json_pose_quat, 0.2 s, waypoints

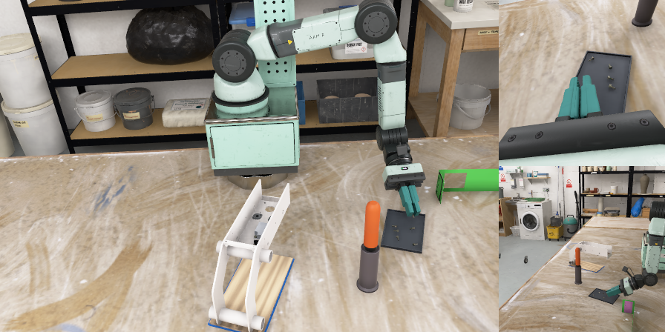R 268 405 801, 88 10 -47, 11 -99 0, 6. Camera 1247 88 1579, -84 -8 -54, -4 100 -8
{"arm": {"position": [0.268, 0.405, 0.801], "rotation": [0.027, -0.857, -0.048, -0.513], "gripper": 0.006}}

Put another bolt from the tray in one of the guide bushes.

{"arm": {"position": [0.271, 0.394, 0.806], "rotation": [0.014, -0.864, -0.025, -0.502], "gripper": 0.000}}
